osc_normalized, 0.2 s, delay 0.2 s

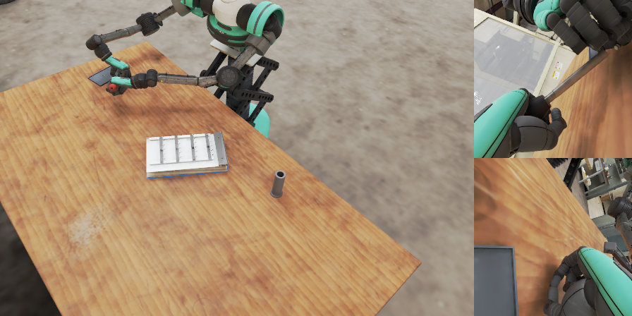R 572 -257 5, 29 28 -91, -72 69 -1, 0, tips 18 40 106, 19 52 108, 7 44 67, -10 42 59, -21 41 54. L 699 -181 39, 63 -23 -74, -23 86 -46, 0, tips 35 -64 103, 20 -38 67, 6 -36 67, -9 -32 62, -22 -31 61. Base. Camera 1405 1048 1115, -55 -39 -74, -63 77 6

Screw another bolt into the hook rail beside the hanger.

[-0.003, 0.000, 0.007, 0.000, 0.000, 0.000, 1.00, 0.000, 0.000, 0.000, 0.000, 0.000, 0.000, 0.000, 0.000, 0.000, 0.000, 0.000, 0.000, 0.000, 0.000, 0.000, -0.003, -0.003, -0.002, 0.000, 0.000, 0.000, 1.00, 0.000, 0.000, 0.000, 0.000, 0.000, 0.000, 0.000, 0.000, 0.000, 0.000, 0.000, 0.000, 0.000, 0.000, 0.000, 0.000, 0.000, 0.000]
